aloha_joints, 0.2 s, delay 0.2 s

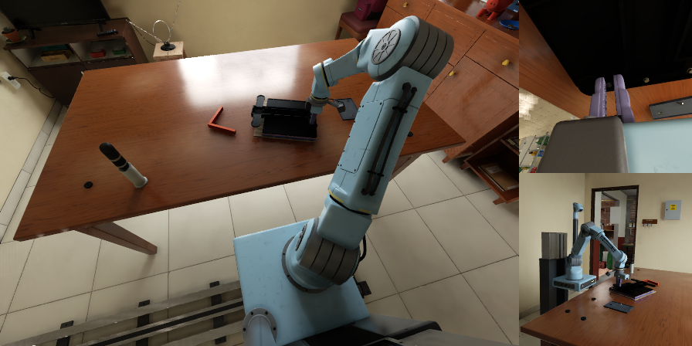R joints 40 42 29 96 -40 58 -86, 558 -196 63, -3 2 -100, 93 -37 -3, 11. Torso joints 415. Base. Camera 7 168 628, 52 -13 -84, -24 -97 0
[0.702, 0.735, 0.497, 1.677, -0.698, 1.018, -1.493, 0.16, 0.415, 0.000, 0.000, 0.000]

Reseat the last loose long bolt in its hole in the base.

[0.702, 0.736, 0.497, 1.678, -0.697, 1.017, -1.492, 0.16, 0.415, 0.000, 0.000, 0.000]
